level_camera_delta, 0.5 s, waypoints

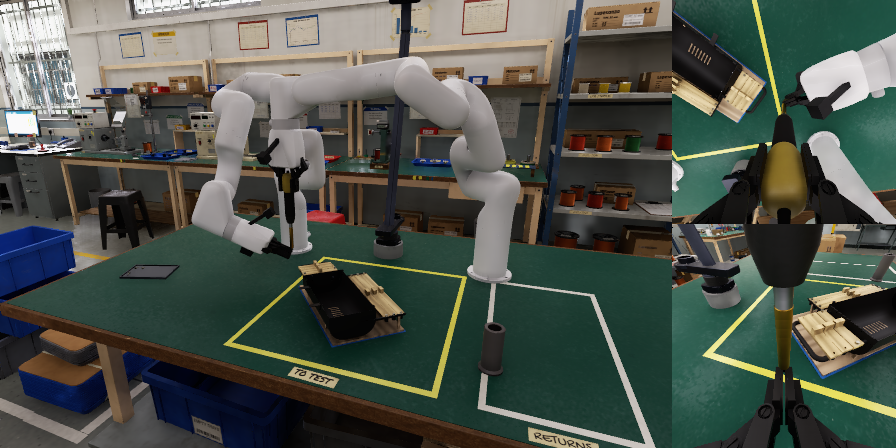R -165 444 1142, 90 43 -7, -8 0 -100, 2. L -139 238 1140, 0 100 0, -83 0 55, 34. Camera 530, -1 30 95, 100 2 0

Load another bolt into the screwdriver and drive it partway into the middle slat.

R500501500500500501510 L500500500500500500466
